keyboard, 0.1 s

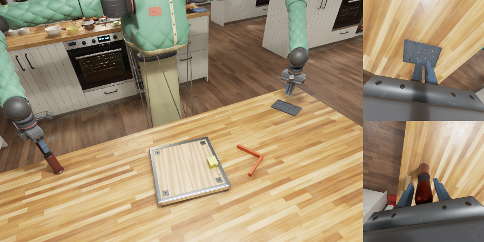R -651 656 674, -1 100 0, 78 1 -63, 50. L 558 702 1065, 0 100 0, -71 0 70, 9. Base. Camera 821, -4 63 77, 100 7 0

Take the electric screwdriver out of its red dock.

R> x40
